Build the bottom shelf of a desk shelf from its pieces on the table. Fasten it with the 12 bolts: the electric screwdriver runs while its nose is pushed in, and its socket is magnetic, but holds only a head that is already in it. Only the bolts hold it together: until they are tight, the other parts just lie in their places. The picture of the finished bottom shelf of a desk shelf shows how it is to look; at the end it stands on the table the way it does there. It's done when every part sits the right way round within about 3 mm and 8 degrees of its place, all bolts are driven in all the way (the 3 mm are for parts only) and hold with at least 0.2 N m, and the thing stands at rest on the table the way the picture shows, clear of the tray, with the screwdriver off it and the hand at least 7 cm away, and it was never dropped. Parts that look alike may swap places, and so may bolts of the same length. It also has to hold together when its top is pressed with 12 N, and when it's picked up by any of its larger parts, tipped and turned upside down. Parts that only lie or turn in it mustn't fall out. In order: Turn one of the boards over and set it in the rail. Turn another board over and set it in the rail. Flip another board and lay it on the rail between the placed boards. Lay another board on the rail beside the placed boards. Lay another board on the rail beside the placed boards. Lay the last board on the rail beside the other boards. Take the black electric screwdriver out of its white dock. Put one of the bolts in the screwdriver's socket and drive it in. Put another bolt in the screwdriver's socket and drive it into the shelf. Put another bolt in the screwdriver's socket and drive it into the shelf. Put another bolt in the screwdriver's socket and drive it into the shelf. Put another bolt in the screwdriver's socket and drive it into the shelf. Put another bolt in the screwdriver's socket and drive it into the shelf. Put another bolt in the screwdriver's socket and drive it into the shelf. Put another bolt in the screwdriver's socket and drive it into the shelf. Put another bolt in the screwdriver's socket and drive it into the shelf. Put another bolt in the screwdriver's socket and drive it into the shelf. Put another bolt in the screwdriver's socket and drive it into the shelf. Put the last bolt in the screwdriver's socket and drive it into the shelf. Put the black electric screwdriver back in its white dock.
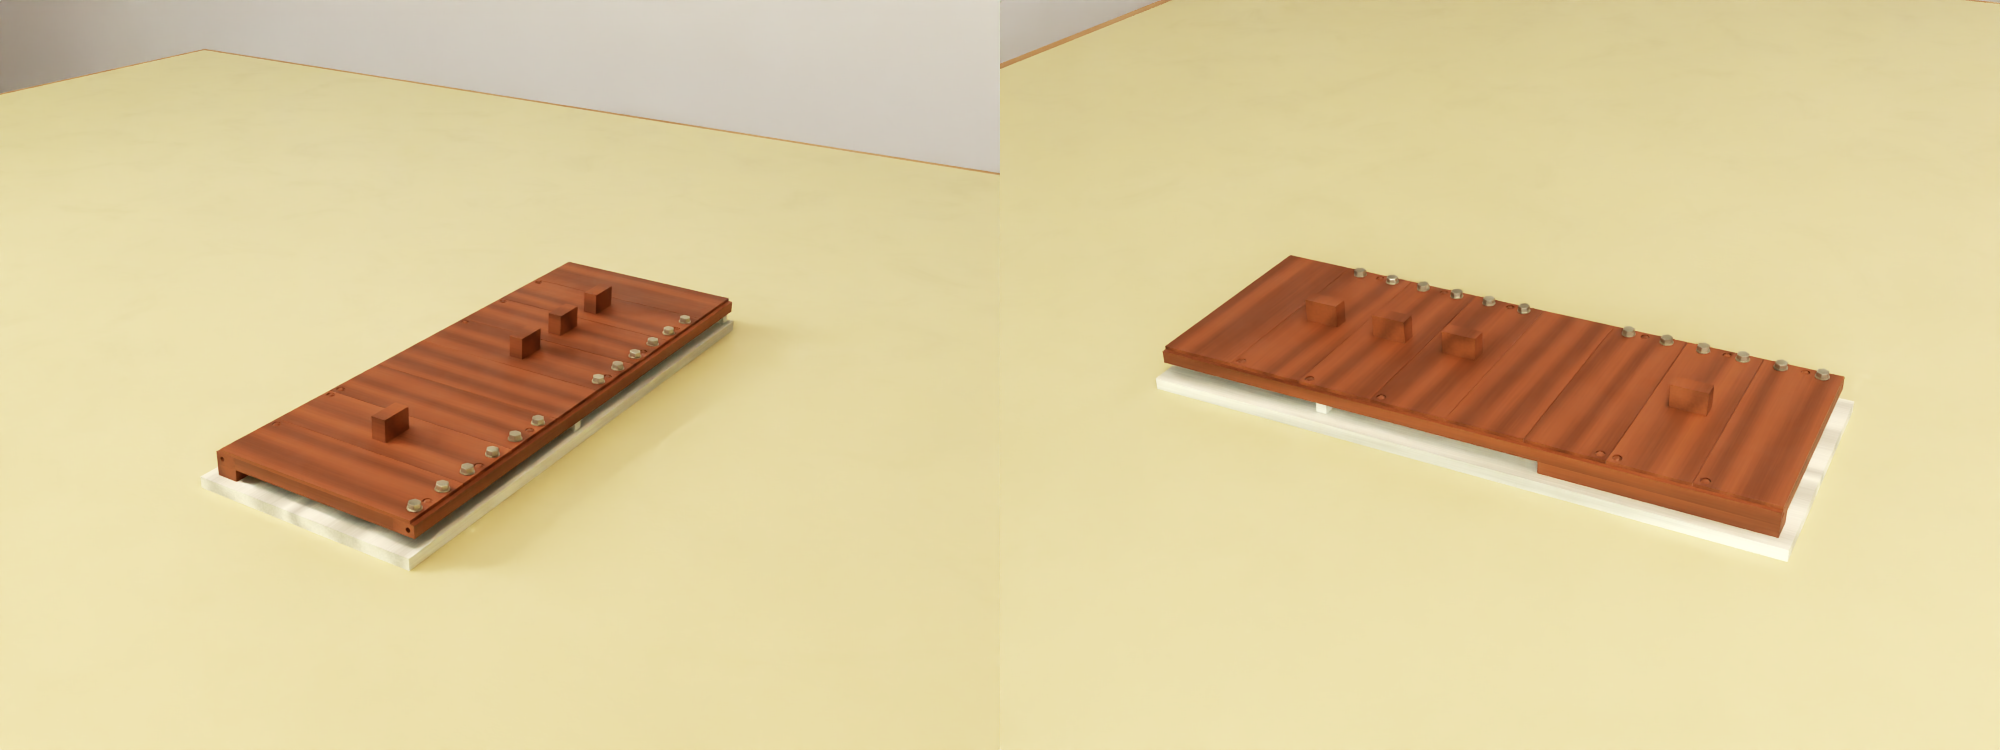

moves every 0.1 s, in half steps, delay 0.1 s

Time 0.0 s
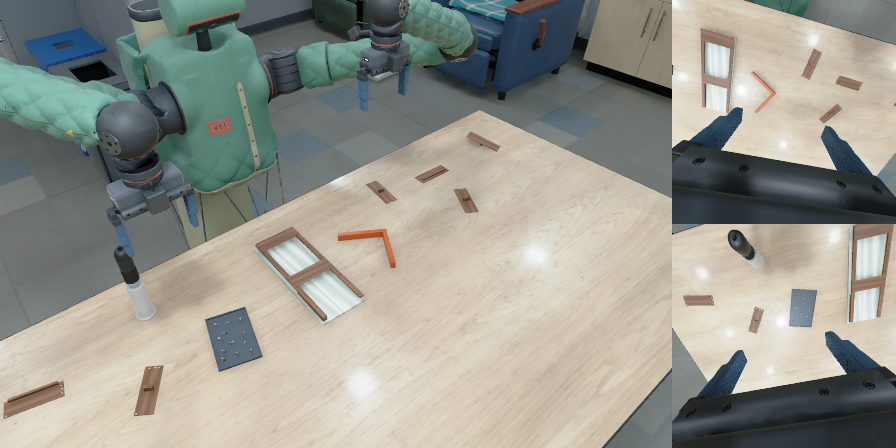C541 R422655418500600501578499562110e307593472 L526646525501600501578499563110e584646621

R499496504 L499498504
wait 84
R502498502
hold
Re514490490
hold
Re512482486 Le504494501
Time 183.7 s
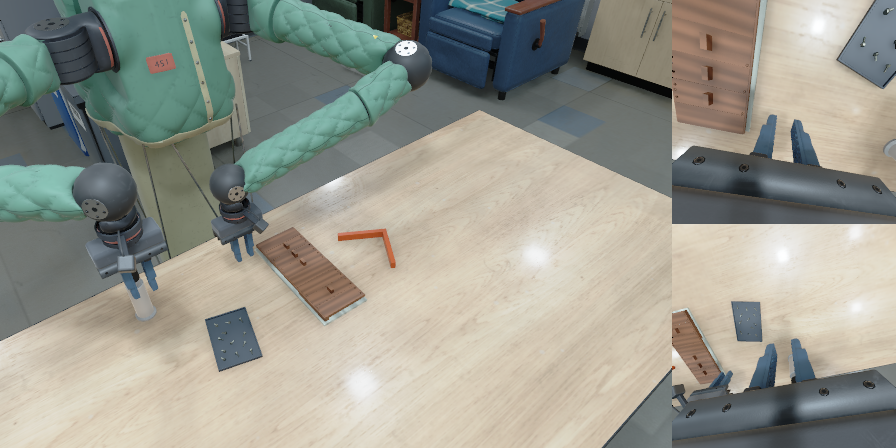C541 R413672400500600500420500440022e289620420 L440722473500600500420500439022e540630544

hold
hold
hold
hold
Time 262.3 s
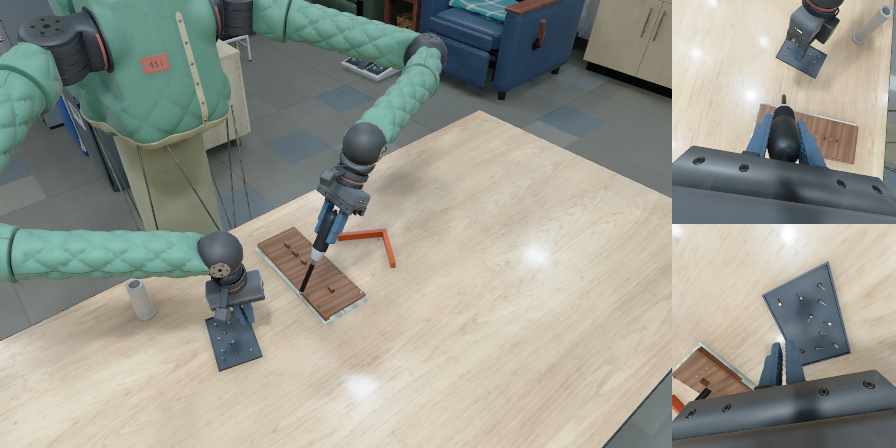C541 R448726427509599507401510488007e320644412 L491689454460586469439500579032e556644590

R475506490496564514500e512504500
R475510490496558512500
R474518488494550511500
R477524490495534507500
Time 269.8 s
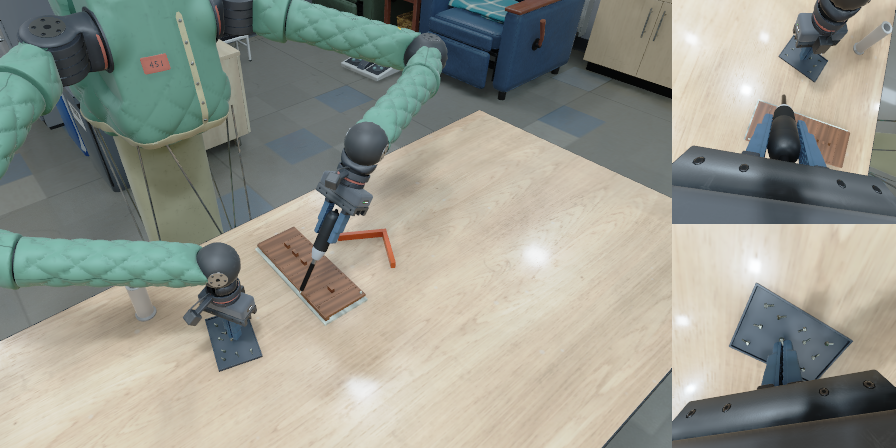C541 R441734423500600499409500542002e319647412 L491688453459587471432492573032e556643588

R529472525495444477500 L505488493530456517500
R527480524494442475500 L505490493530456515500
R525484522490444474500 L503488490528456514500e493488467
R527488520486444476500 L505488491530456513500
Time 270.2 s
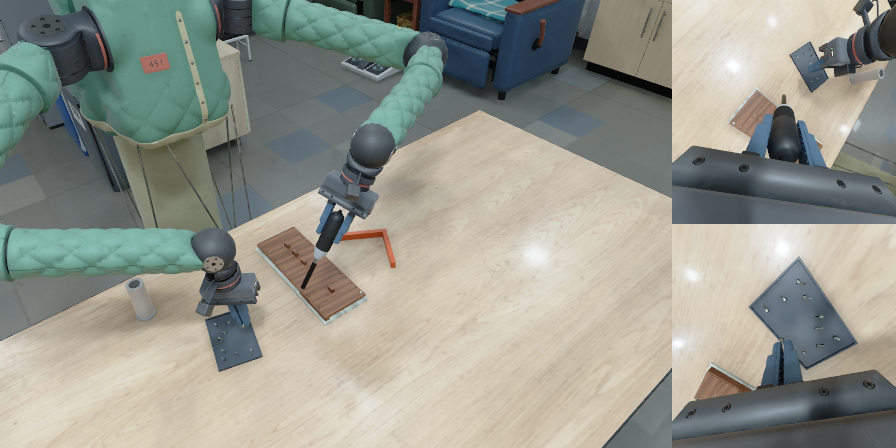C541 R447727428516599499401516503003e316645412 L493686450457587477414467539032e555641584

R527490520484446475500e500502500 L507488493530458513500
R529490521482444475500 L507488491530456513500
R530490519480446475500 L507490493531456511500
R529490521477448476500 L507490493531456511500
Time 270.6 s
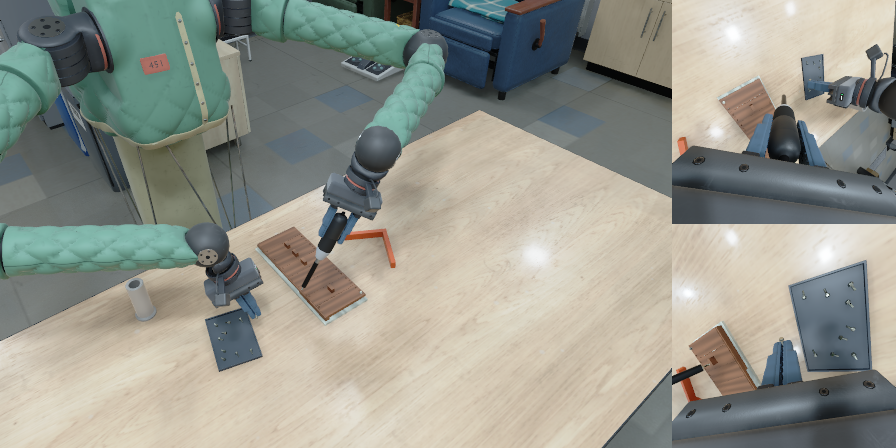C541 R454725432535594498414531460002e313645412 L495685448455588483411454500032e555637580

R529492521475450476500e506504501 L505490493531456511500
R533492519471450475500 L505488493531456509500
R534492517469452475500 L505490493531458507500
R531494519467452475500 L507492493531456507500
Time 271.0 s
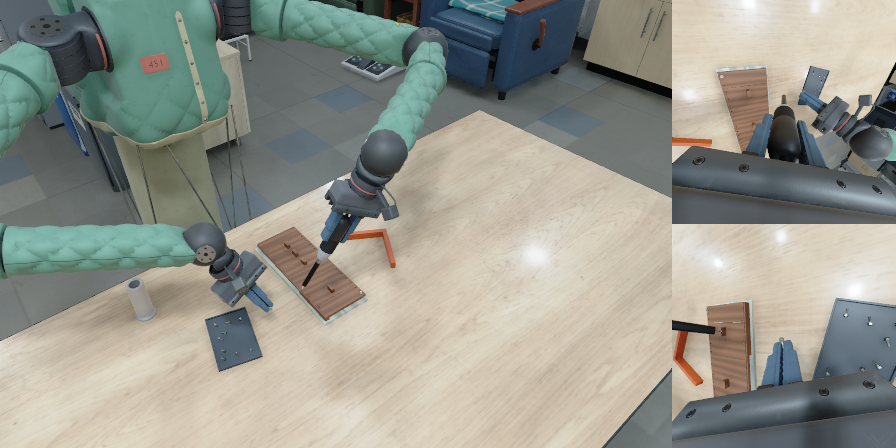C541 R461724435552586498442533425002e312645413 L496683446453587489422453460032e554634575

R532492517465454476500e514504500 L505490491531456507500
R534490517465456476500 L505488493531458507500
R538490518463460476500 L503492492532458505500
R537492520467466479500 L503500492532458505500
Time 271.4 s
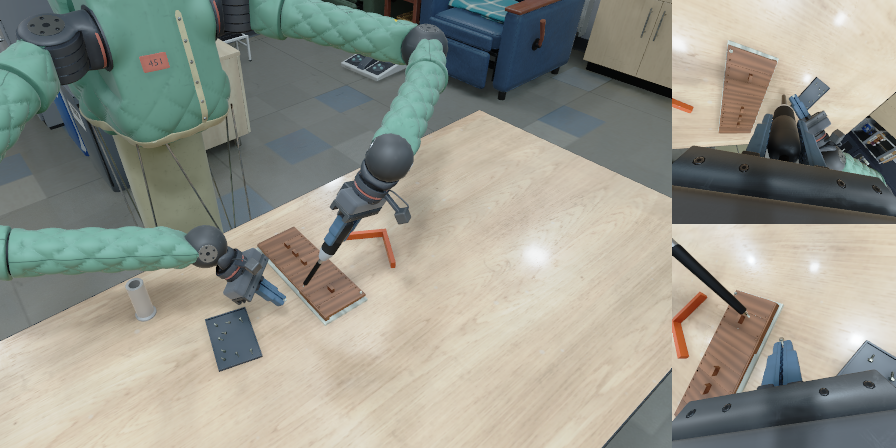C541 R468722438567575498478518404002e313646413 L498682443451587495443463427032e552630570

R533490519476476486500e531510497 L499504494530460505500
R526492516487488492500 L495508495524468502500
R514494512 L492512499514482500500
L491510503
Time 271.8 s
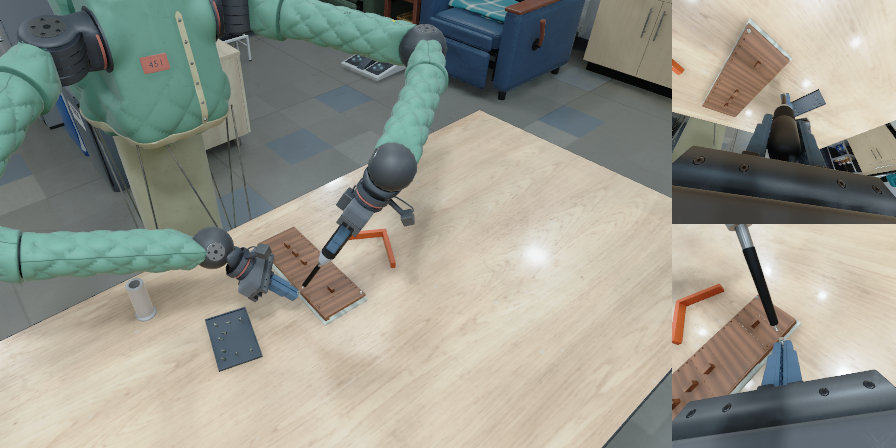C541 R475721441574567498496501400002e317649413 L498684442450586499465479409032e551629566

L493506505500500502500
hold
R502494502
hold
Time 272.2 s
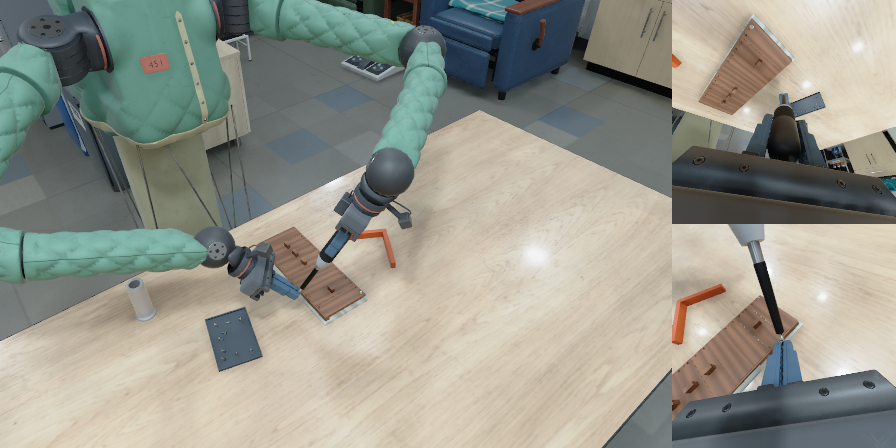C541 R475721442575566498497501400002e317649413 L496686441450586500470482406032e550630566

hold
hold
hold
L497498504
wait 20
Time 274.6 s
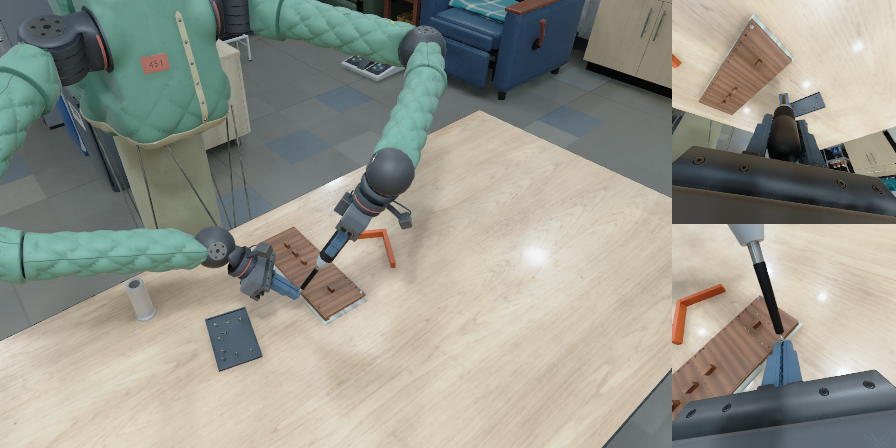C541 R476721442575566498497501400002e317649413 L496686441450586500470482406032e550630566

L497500504
L495502503
L495506503
L495506505
L493506505
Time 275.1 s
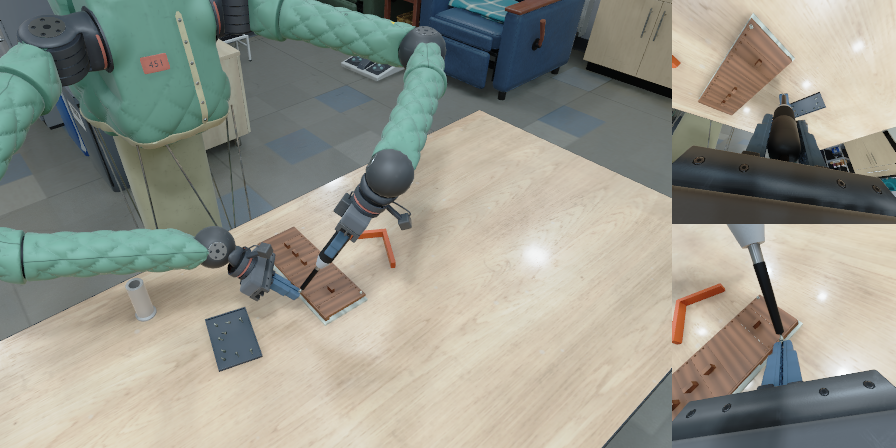C541 R475722442575567498497501400002e317649413 L496687441449586500470482406032e550630566

L493506503
L493506503
L493508503
L493508503492512499500
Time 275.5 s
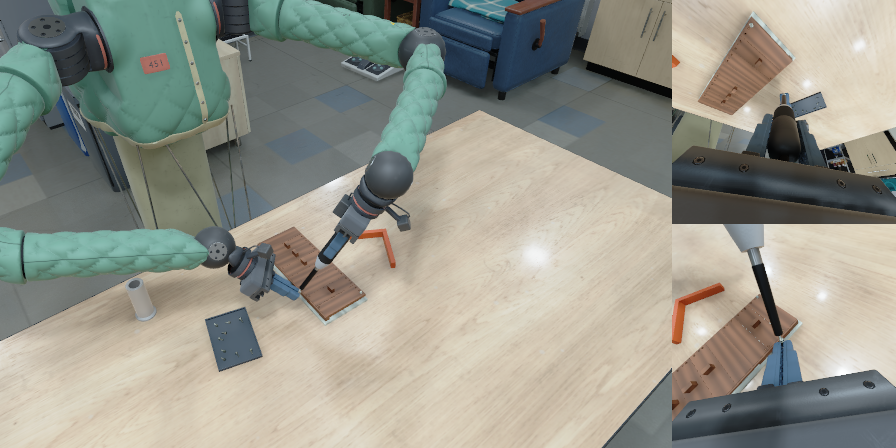C541 R475722442574567498497501400002e317649413 L496687442449586501470483406032e550631565

L493506503470548499500e492520489
L495506503449582500500
L495506503441596501500
L497508504439600501500
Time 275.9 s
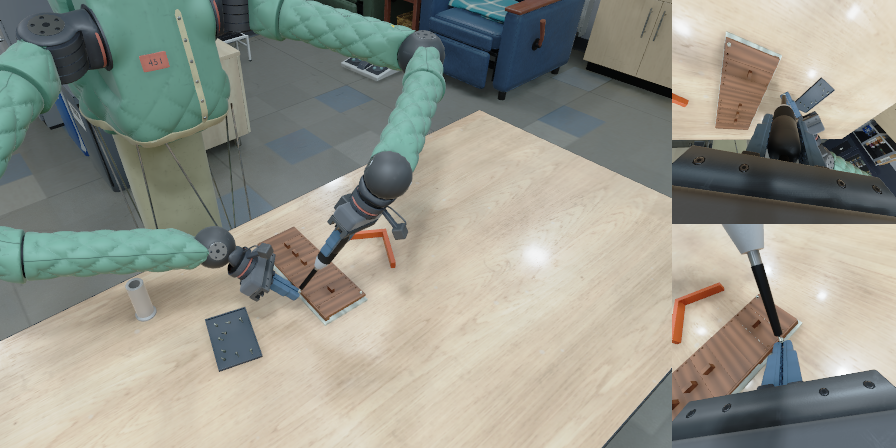C541 R475722442574567498497501400002e317649413 L495688442449586501436462433032e550633566

L495506503441598501500
L495506503439598501500
L495506503441596501500
L496506501441596501500
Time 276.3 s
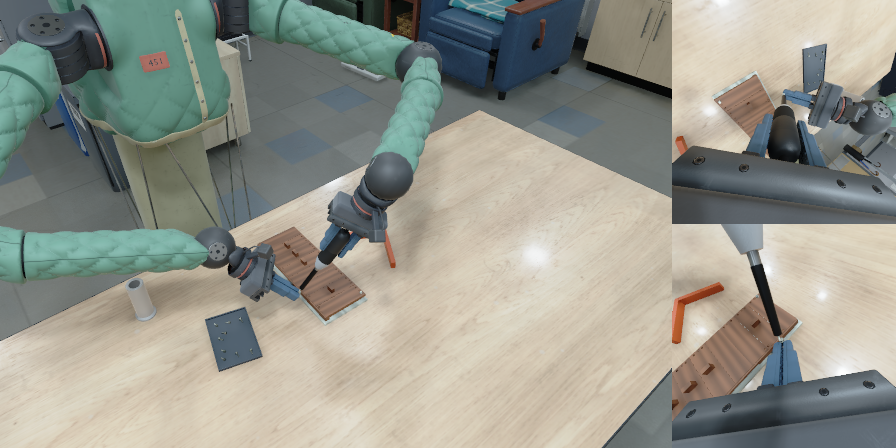C541 R475722442574567498497501400002e317649413 L495688442448585501415448511032e549640566

L496506501443596501500
L496506501447586500500e490526486
L495506503465554501500
L495504503486520500500
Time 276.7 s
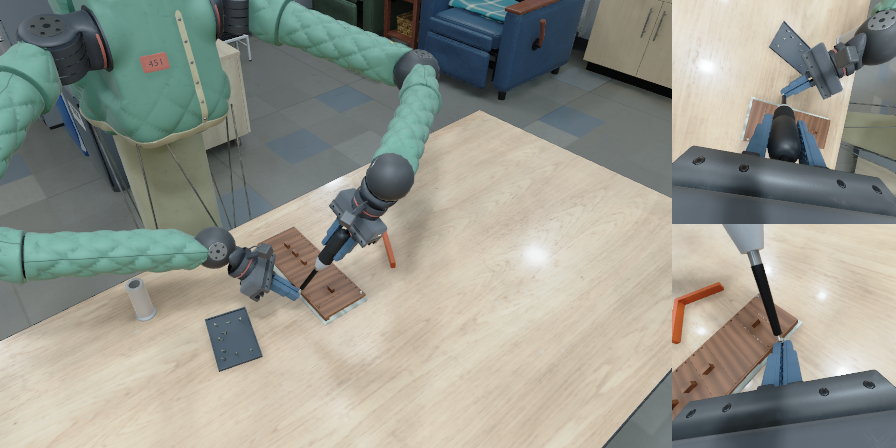C541 R475722442574567498497501400002e317649413 L495688442448585502446465576032e548645566

hold
hold
hold
hold
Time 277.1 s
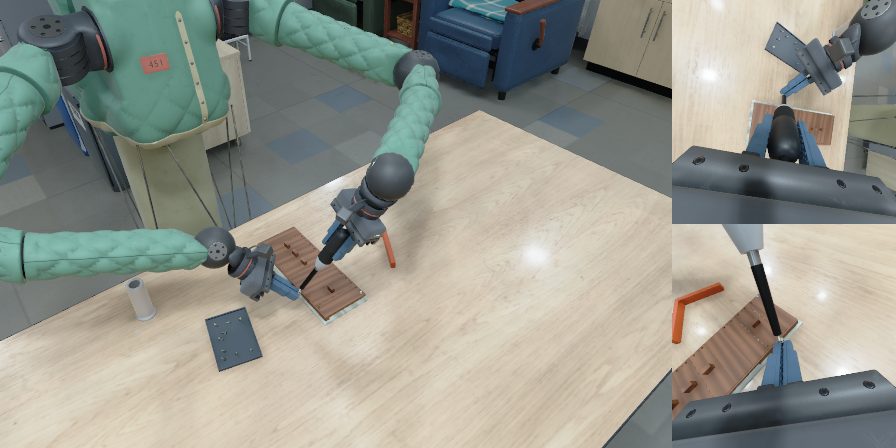C541 R475722442574567498497501400002e317649413 L495687442448585502449467579032e548645566

hold
hold
hold
hold
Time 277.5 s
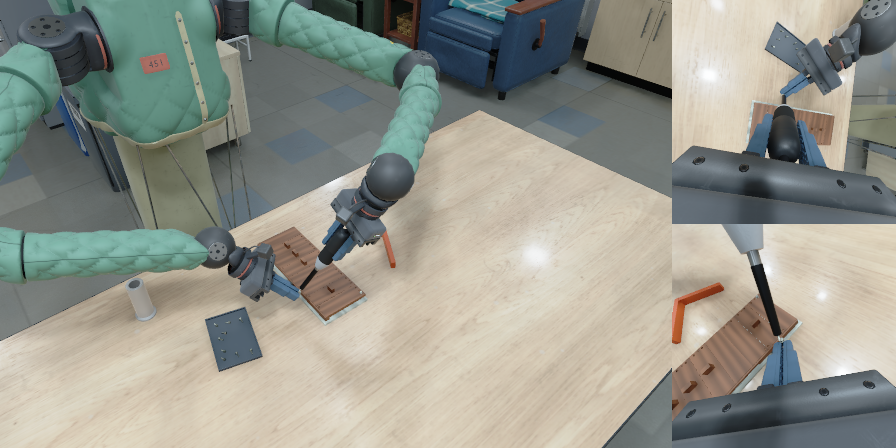C541 R475722442574567498497501400002e317649413 L495687442448585502449466579032e548645566

hold
hold
hold
hold
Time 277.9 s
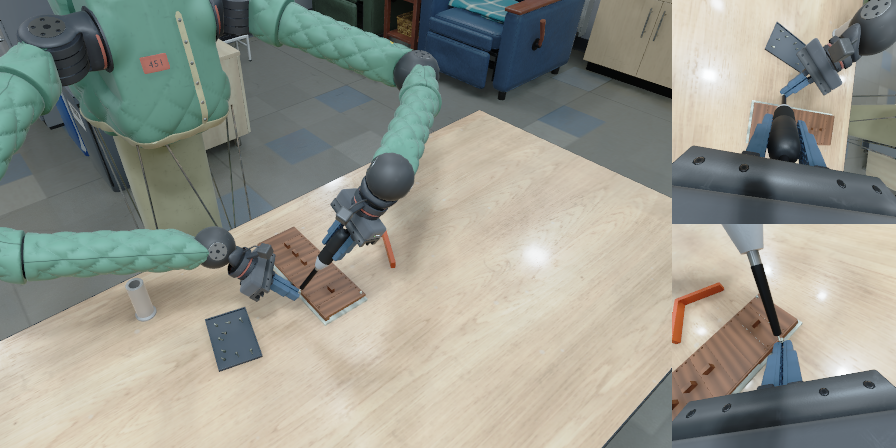C541 R475722442574567498497501400002e317649413 L495687442448585502449466579032e548645566

hold
hold
hold
hold
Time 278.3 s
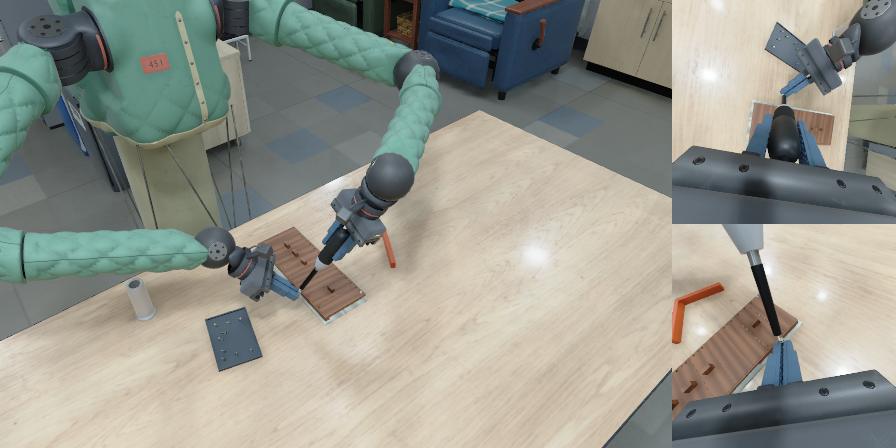C541 R475722442574567498497501400002e317649413 L495687442448585502449466579032e548645566

hold
hold
hold
hold
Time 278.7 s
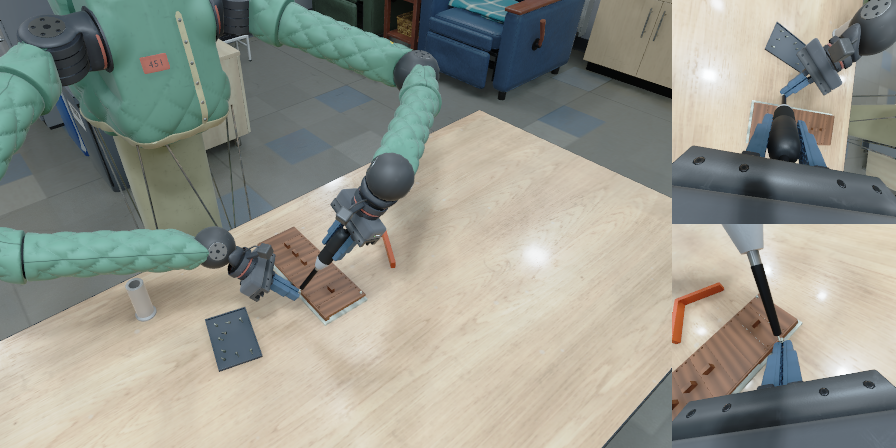C541 R475722442574567498497501400002e317649413 L495687442448585502449466579032e548645566

hold
hold
hold
hold
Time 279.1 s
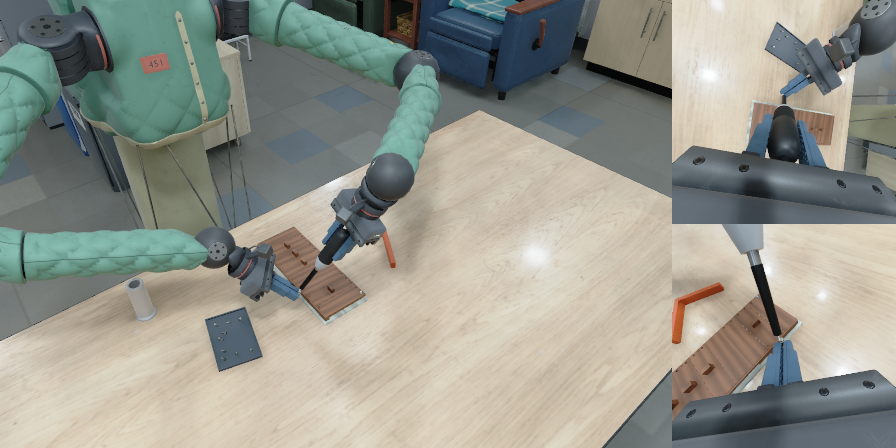C541 R475722442574567498497501400002e317649413 L495687442448585502449466579032e548645566

hold
hold
hold
hold
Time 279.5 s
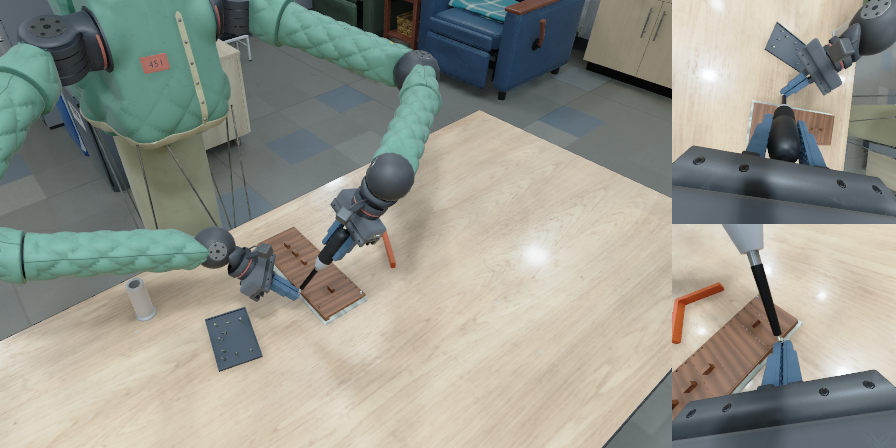C541 R475722442574567498497501400002e317649413 L495687442448585502449466579032e548645566

hold
hold
hold
hold
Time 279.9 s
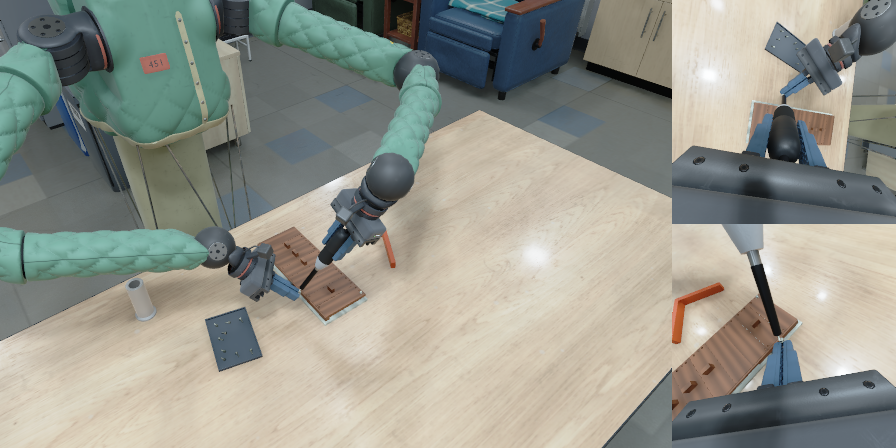C541 R475722442574567498497501400002e317649413 L495687442448585502449466579032e548645566

hold
hold
hold
hold
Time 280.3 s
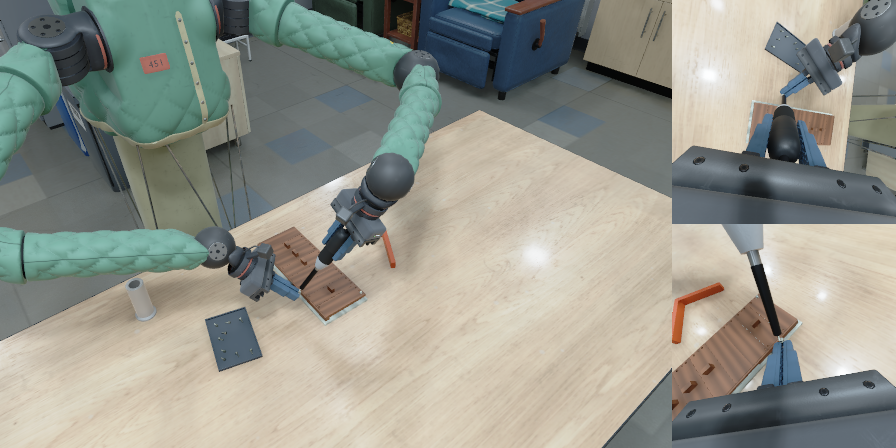C541 R475722442574567498497501400002e317649413 L495687442448585502449466579032e548645566

hold
hold
hold
hold
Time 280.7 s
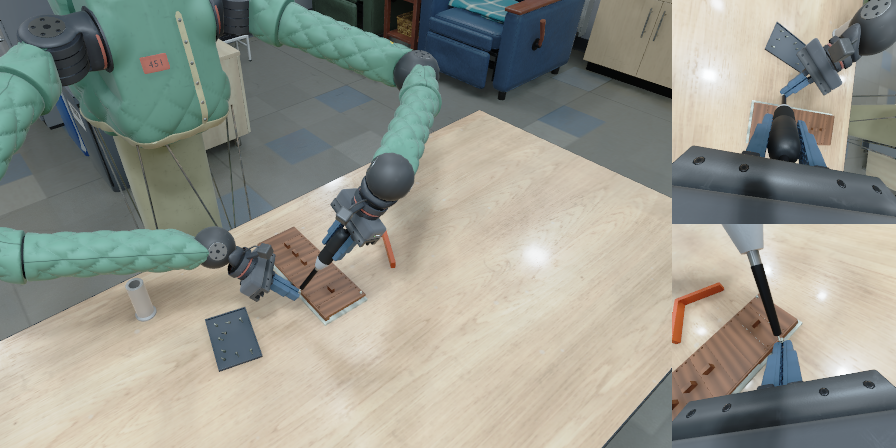C541 R475722442574567498497501400002e317649413 L495687442448585502449466579032e548645566

hold
hold
hold
hold
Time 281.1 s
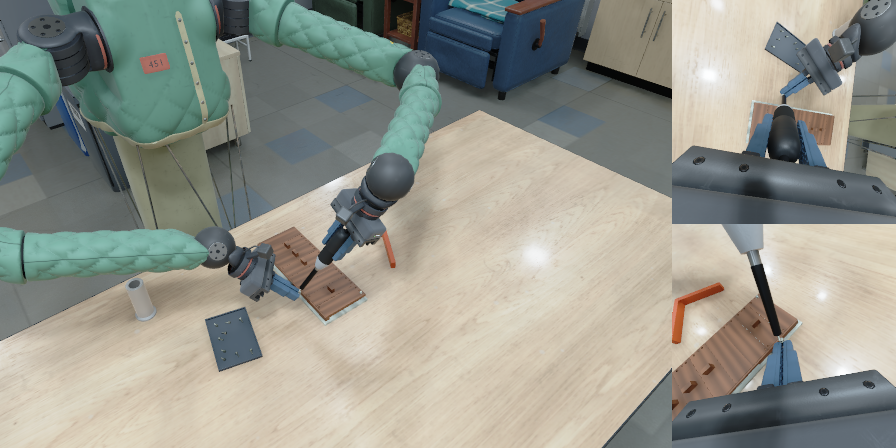C541 R475722442574567498497501400002e317649413 L495687442448585502449466579032e548645566

hold
hold
hold
hold
